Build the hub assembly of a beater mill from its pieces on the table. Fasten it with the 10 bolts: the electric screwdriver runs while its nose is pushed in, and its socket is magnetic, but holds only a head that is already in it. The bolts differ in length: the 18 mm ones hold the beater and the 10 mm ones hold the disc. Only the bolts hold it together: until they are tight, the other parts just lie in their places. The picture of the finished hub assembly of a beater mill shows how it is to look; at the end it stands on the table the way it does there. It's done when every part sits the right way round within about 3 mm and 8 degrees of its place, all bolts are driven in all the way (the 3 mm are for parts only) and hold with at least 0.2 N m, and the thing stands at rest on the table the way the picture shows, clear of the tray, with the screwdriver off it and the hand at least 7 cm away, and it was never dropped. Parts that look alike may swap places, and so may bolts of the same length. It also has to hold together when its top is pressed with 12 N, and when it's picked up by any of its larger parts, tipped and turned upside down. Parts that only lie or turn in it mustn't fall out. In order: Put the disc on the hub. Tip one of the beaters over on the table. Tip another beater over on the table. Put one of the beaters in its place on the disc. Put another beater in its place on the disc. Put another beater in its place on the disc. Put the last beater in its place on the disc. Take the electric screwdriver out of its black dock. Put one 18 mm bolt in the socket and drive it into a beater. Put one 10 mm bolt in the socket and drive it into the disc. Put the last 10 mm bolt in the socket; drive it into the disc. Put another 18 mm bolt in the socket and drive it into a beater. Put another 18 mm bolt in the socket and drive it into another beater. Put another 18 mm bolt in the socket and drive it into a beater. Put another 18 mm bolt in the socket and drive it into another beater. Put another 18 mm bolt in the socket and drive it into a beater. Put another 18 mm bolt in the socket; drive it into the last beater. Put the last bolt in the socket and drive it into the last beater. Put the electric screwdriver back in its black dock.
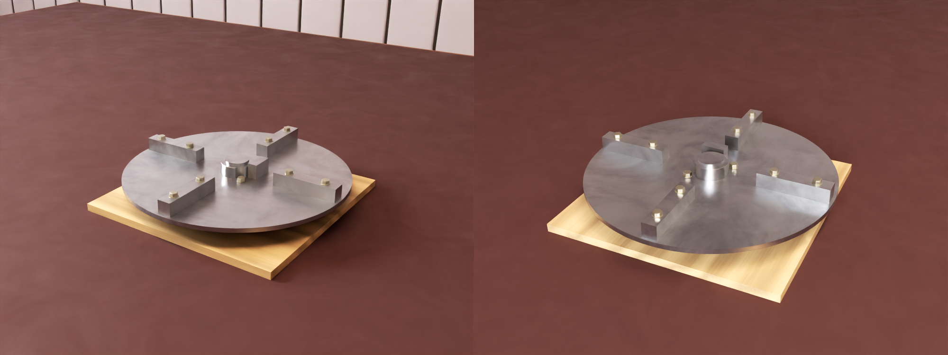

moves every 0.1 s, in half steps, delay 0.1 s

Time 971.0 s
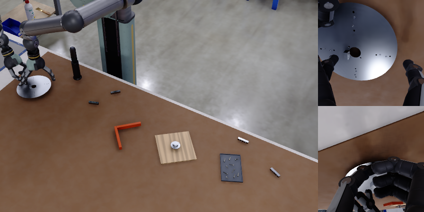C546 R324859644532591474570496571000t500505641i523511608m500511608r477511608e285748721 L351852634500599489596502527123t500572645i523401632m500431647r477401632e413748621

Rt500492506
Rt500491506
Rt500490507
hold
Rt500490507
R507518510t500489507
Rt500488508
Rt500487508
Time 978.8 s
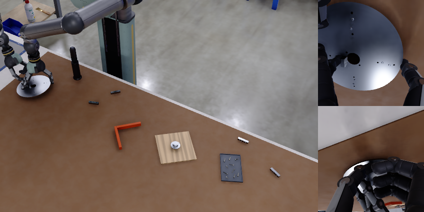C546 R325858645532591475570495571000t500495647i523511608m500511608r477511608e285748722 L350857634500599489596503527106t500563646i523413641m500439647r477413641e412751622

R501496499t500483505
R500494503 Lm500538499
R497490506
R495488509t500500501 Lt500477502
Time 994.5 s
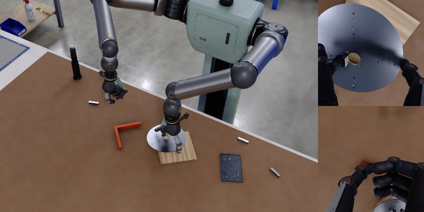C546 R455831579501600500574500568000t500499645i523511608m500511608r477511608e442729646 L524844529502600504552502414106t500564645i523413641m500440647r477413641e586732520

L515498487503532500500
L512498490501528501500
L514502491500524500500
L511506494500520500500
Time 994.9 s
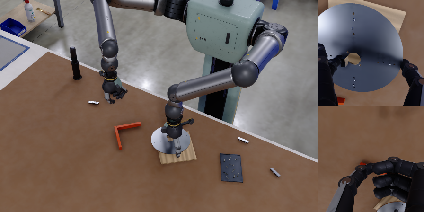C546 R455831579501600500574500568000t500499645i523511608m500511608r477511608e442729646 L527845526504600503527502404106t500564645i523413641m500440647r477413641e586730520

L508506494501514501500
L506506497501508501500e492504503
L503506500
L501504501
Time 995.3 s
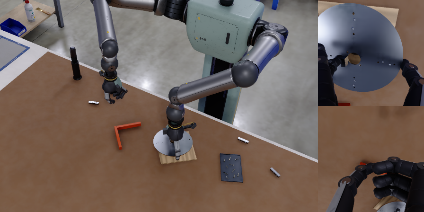C546 R455831579501600500574500568000t500499645i523511608m500511608r477511608e442729645 L528847525504600503518502402106t500564645i523413641m500440647r477413641e586730520

L503504500
L501500501
hold
L503494503
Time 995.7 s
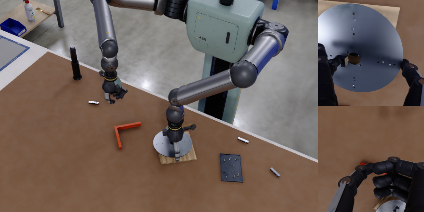C546 R455831579501600500574500568000t500499645i523511608m500511608r477511608e442729645 L528849525504600503518502402106t500564645i523413641m500440647r477413641e585732520

hold
hold
hold
hold
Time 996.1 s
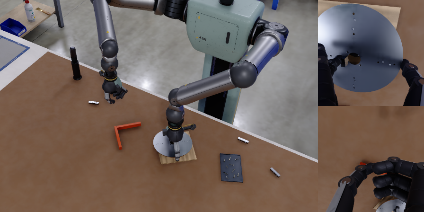C546 R455831579501600500574500568000t500499645i523511608m500511608r477511608e442729645 L528849525504600503518502402106t500564645i523413641m500440647r477413641e585732520

hold
hold
hold
hold
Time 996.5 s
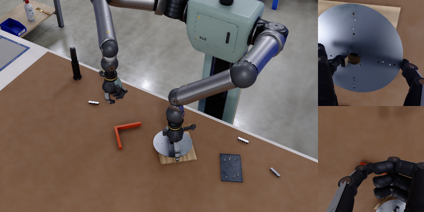C546 R455831579501600500574500568000t500499645i523511608m500511608r477511608e442729645 L528849525504600503518502402106t500564645i523413641m500440647r477413641e585732520

hold
hold
hold
hold
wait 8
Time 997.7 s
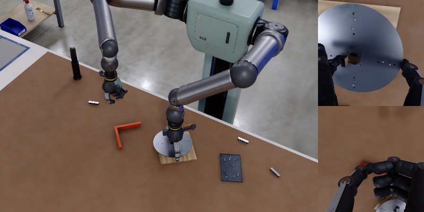C546 R455831579501600500574500568000t500499645i523511608m500511608r477511608e442729645 L528849525504600503518502402106t500564645i523413641m500440647r477413641e585732520

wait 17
L504494501501500499500
L507496504
L510498507
L514498508501500499500
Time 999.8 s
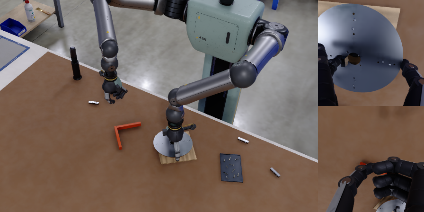C546 R455831579501600500574500568000t500499645i523511608m500511608r477511608e442729645 L528849525505600503518502402106t500564645i523413641m500440647r477413641e585732521

L514498508
L513500507
L509500503
L506500500
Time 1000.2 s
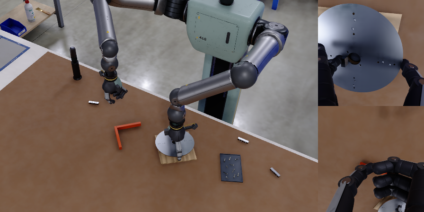C546 R455831579501600500574500568000t500499645i523511608m500511608r477511608e442729645 L530851527506600503518502402106t500564645i523413641m500440647r477413641e586732520

hold
hold
hold
hold
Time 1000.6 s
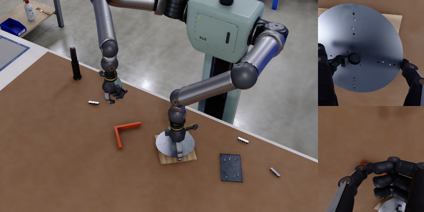C546 R455831579501600500574500568000t500499645i523511608m500511608r477511608e442729645 L531851527506600503518502402106t500564645i523413641m500440647r477413641e586733520

hold
hold
hold
hold
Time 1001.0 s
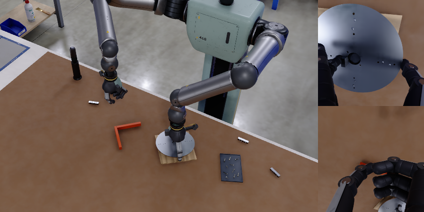C546 R455831579501600500574500568000t500499645i523511608m500511608r477511608e442729645 L531851527506600503518502402106t500564645i523413641m500440647r477413641e586733520

hold
hold
hold
hold
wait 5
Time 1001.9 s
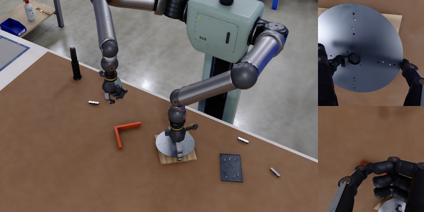C546 R455831579501600500574500568000t500499645i523511608m500511608r477511608e442729645 L531851527506600503518502402106t500564645i523413641m500440647r477413641e586733520

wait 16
L504494501
L504492501501498499500
hold
L503496500
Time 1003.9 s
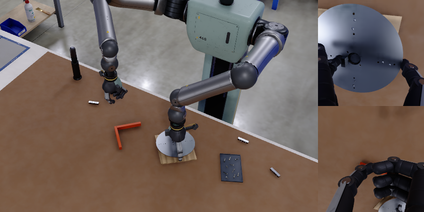C546 R455831579501600500574500568000t500499645i523511608m500511608r477511608e442729645 L531851527506600503519502402106t500564645i523413641m500440647r477413641e586733520

hold
L504496498
L504496498
hold
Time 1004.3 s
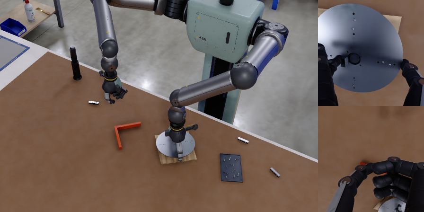C546 R455831579501600500574500568000t500499645i523511608m500511608r477511608e442729645 L531851526506600503519502402106t500564645i523413641m500440647r477413641e586733520

L503496500e504516496
L503496500504500501500
hold
L503496500504500501500
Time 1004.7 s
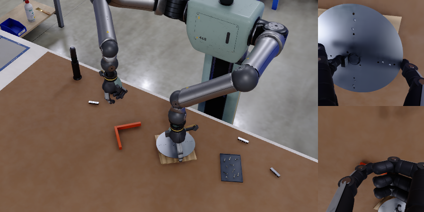C546 R455831579501600500574500568000t500499645i523511608m500511608r477511608e442729645 L531852526506600504519503402106t500564645i523413641m500440647r477413641e587735519

L503496500504500501500
L503496500507500501500
L503496500
L504496501504500501500
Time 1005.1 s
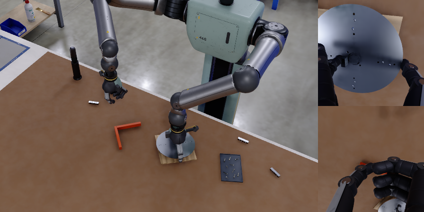C546 R455831579501600500574500568000t500499645i523511608m500511608r477511608e442729645 L531852526506600507519506402106t500564645i523413641m500440647r477413641e588736518

hold
hold
hold
hold
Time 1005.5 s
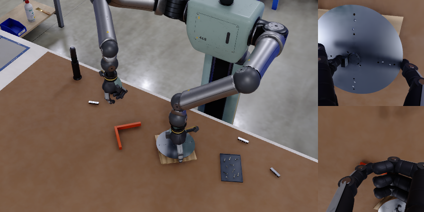C546 R455831579501600500574500568000t500499645i523511608m500511608r477511608e442729645 L531853526505600508519507402106t500564645i523413641m500440647r477413641e589736518

L501494501
hold
hold
hold
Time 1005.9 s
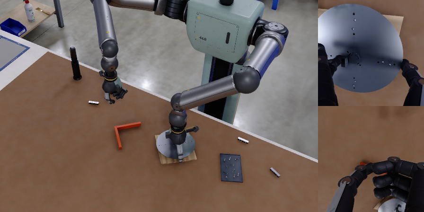C546 R455831579501600500574500568000t500499645i523511608m500511608r477511608e442729645 L531853526505600508519507402106t500564645i523413641m500440647r477413641e589736518

L504494501503500500500
L504496498504500501500
L503498500506500503500
L503498500507500501500
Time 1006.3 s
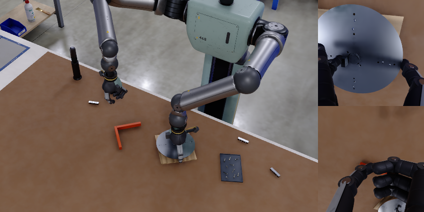C546 R455831579501600500574500568000t500499645i523511608m500511608r477511608e442729645 L531853526505599510519509402106t500564645i523413641m500441647r477413641e589737517

L503500500
L503500500504500501500
L503500500
L503500500503500500500
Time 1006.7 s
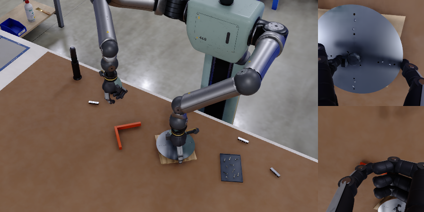C546 R455831579501600500574500568000t500499645i523511608m500511608r477511608e442729645 L531854526504599513519512402106t500564645i523413641m500441647r477413641e590738517

L504500501
L504500501
L503500500
hold
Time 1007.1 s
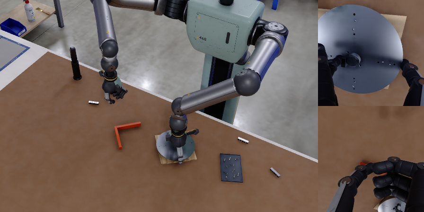C546 R455831579501600500574500568000t500499645i523511608m500511608r477511608e442729645 L531855526505599513519512403106t500564645i523413641m500441647r477413641e589739517

hold
hold
hold
hold
L504496501
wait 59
L501500501t500479502m500532500
Lt500491501m500513501r500499500
Lt500501500i500499500m500500501
Lm500499500
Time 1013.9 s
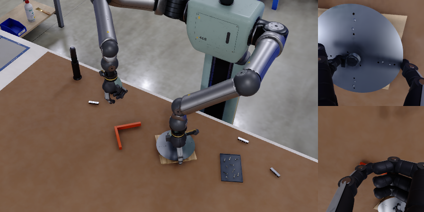C546 R455831579501600500574500568000t500499645i523511608m500511608r477511608e442729645 L531855526504599514519513403107t500564645i523412641m500439647r477413641e589739517

Lt500501500
Lm500500501r500501501
Lt500502500i500501501m500499500r500500501
Lt500506500i500497498m500494500r500497498
Lt500509500i500491494m500490499r500492494
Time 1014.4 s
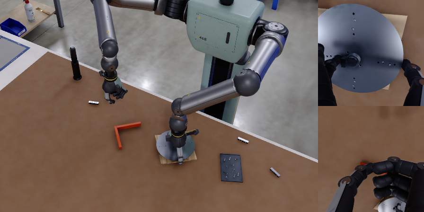C546 R455831579501600500574500568000t500499645i523511608m500511608r477511608e442729645 L531856526505599514519513403111t500566645i523412641m500437647r477412641e589739517

Lt500506500i500490492m500492499r500494496
Lt500502500r500489491
Li500494495r500492494
Li500495496
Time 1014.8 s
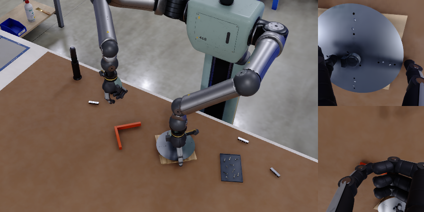C546 R455831579501600500574500568000t500499645i523511608m500511608r477511608e442729645 L531856526505599514519513403126t500574645i523406637m500429647r477408638e589739517

L504496501r500495496
L504490501r500496496
L503482500i500496497r500496496
L501474499i500496497r500496496
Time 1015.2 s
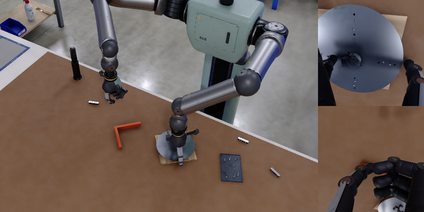C546 R455831579501600500574500568000t500499645i523511608m500511608r477511608e442729645 L532854526504599514518513403126t500573645i523404635m500429646r477402633e590738517

L501466499i500496497r500496496
L501458501i500496496r500493494
L501454501i500496496
L504456501r500496496
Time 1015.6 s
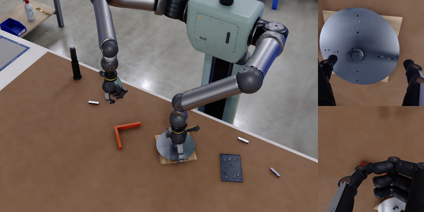C546 R455831579501600500574500568000t500499645i523511608m500511608r477511608e442729645 L531847526504599514518513403126t500573645i523400632m500429646r477400632e592733517

L504466501
L504478501
L503488500
hold
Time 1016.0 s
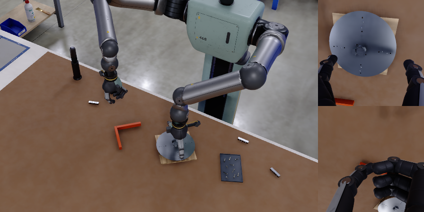C546 R455831579501600500574500568000t500499645i523511608m500511608r477511608e442729645 L532841526504599514519513403126t500573645i523398629m500429646r477398629e593730517

hold
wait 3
Rt500495502i500502506m500502506r500502506
Rt500476507i500513525m500513525r500513525
Rt500451506i500539538m500539538r500539538
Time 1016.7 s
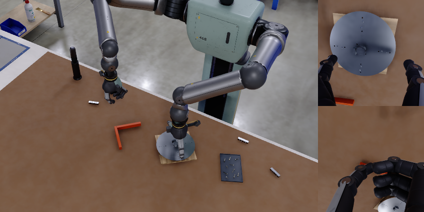C546 R455831579501600500574500568001t500495647i523513616m500513616r477513616e442729645 L532840526505599514519513403126t500573645i523398629m500429646r477398629e593730517

Rt500438501i500556532m500556532r500556532
Rt500446495i500551515m500551515r500551515
Rt500463493
Rt500478493i500511498m500511498r500511498
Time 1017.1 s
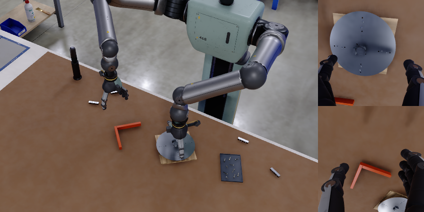C546 R455831579501600500574500568109t500440650i523567648m500567648r477567648e442729645 L531840526505599514519513403126t500573645i523398629m500429646r477398629e593730517

Ri500504499m500504499r500504499
hold
Ri500501500m500501500r500501500
hold
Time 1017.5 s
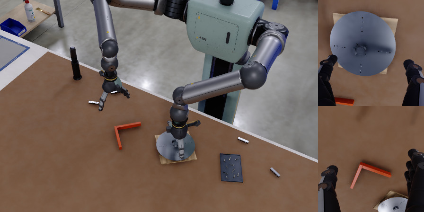C546 R455831579501600500574500568126t500426645i523574647m500574647r477574647e442729645 L531840526505599514519513403126t500573645i523398629m500429646r477398629e593730517

hold
Rt500501500i500499500m500499500r500499500
R497500506500496500500t500505500i500495500m500495500r500495500
R492502512500492500500t500508500i500492500m500492500r500492500
R478506520500486500500t500510500i500490500m500490500r500490500
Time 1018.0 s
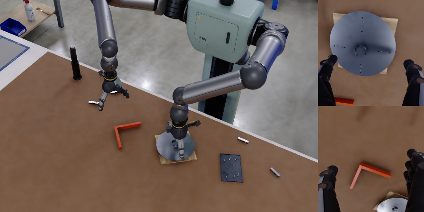C546 R454831580501600500572500569126t500427645i523571647m500571647r477571647e442729646 L532840526505599514519513403126t500573645i523398629m500429646r477398629e593730517

R464510529500478500500t500511500i500490500m500490500r500490500
R456514538500472500500t500509500i500489500m500489500r500489500
R450518544499468501500t500507500i500489500m500489500r500489500
R450516544500466503500t500506500i500489500m500489500r500489500e500528541
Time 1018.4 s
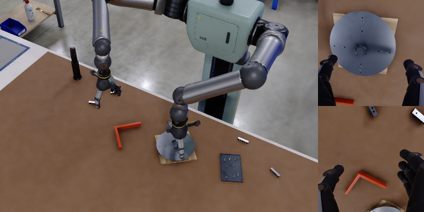C546 R444835587501600499556500583099t500440645i523557647m500557647r477557647e441732655 L531840526505599514519513403126t500573645i523398629m500429646r477398629e593730517

R450514546501466501500t500506500i500489500m500489500r500489500
R452516548500464500500t500507500i500489500m500489500r500489500
R449516548500464500500t500507500i500489500m500489500r500489500
R453522544501470501500t500508500i500489500m500489500r500489500
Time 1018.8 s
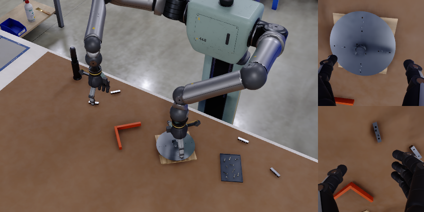C546 R432839597501600500533500594080t500446646i523544647m500544647r477544647e442737664 L531840526504599514519513403126t500573645i523398629m500429646r477398629e593730517

R458526538500474503500t500509500i500489500m500489500r500489500
R472530529499480501500t500510500i500488500m500488500r500488500e500524511
R483536520500488500500t500510500i500488500m500488500r500488500
R493540510500494500500t500510499i500488499m500488499r500488499
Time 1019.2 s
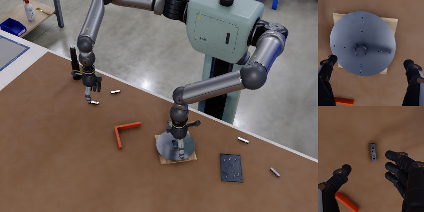C546 R425844603501600500519500598061t500454646i523533647m500533647r477533647e442740667 L531840526505599514519513403126t500573645i523398629m500429646r477398629e593730517

R497540503t500510499i500494499m500494499r500494499e497520489
R501530501t500510500i500495500m500495500r500495500
R501518501t500511500i500498500m500498500r500498500
R501506501t500512500
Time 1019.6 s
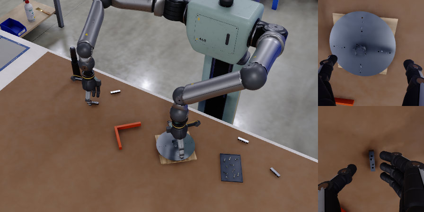C546 R424853604501600500517500599040t500466645i523524647m500524647r477524647e442744666 L531840526504599514519513403126t500573645i523398629m500429646r477398629e594730517

R503502503t500505499i500497499m500497499r500497499
Rt500513496i500492498m500492498r500492498
Rt500520493i500488497m500488497r500488497
Rt500516495i500491498m500491498r500491498
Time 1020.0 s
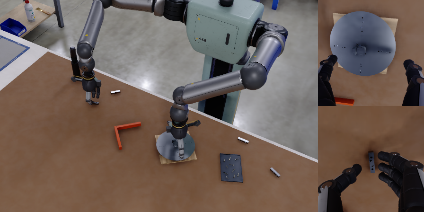C546 R424854604501600500517500599021t500479643i523517645m500517645r477517645e442745666 L531840526505599514519513403126t500573645i523398629m500429646r477398629e593730517

Rt500497502i500506501m500506501r500506501
Ri500509502m500509502r500509502
hold
Rt500494502i500504501m500504501r500504501
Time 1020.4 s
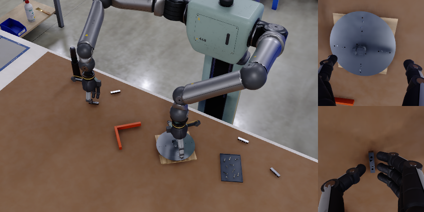C546 R424853604501600500517500599025t500478644i523521646m500521646r477521646e442745666 L531840526505599514519513403126t500573645i523398629m500429646r477398629e593730517

hold
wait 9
R503498500
R504506496
R507516490
